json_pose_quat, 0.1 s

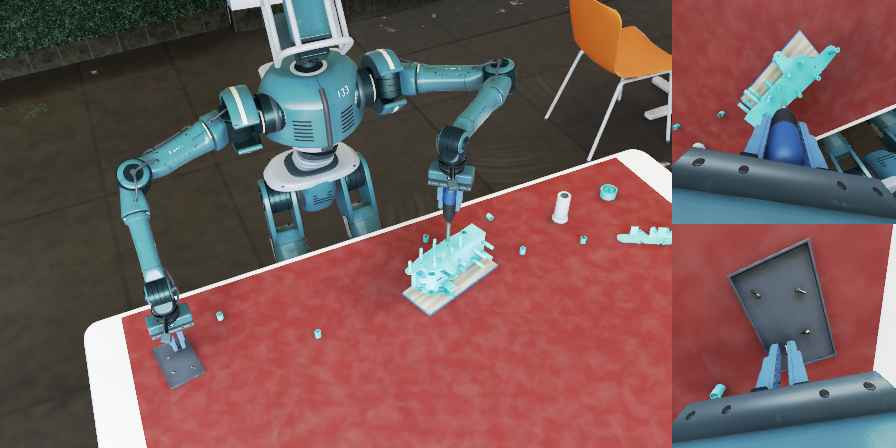R 383 -546 27, 0 0 -100, 4 -100 0, 11. L 421 232 258, 1 -1 -100, -65 -76 0, 35. Base. Camera 1618 -460 1454, -71 22 -67, 36 93 -7
{"right": {"position": [0.383, -0.546, 0.027], "rotation": [0.001, -1.000, -0.020, 0.001], "gripper": 0.011}, "left": {"position": [0.421, 0.232, 0.258], "rotation": [0.003, 0.939, -0.344, 0.006], "gripper": 0.035}, "base": [0.000, 0.000, 0.000]}

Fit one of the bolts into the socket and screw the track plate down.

{"left": {"position": [0.420, 0.232, 0.255], "rotation": [0.003, 0.939, -0.344, 0.005], "gripper": 0.000}}
